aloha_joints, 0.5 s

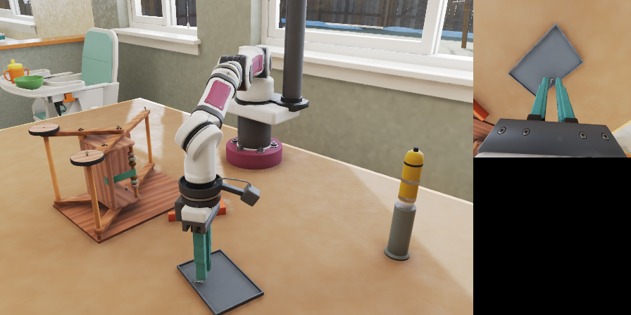R joints -33 78 26 -27 90 67, 488 314 799, 1 0 -100, 87 50 1, 14. Camera 865 758 1261, -66 -64 -40, -69 72 0
[-0.574, 1.365, 0.455, -0.467, 1.568, 1.166, 0.18]

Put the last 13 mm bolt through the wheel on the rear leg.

[-0.573, 1.369, 0.483, -0.442, 1.520, 1.191, 0.11]
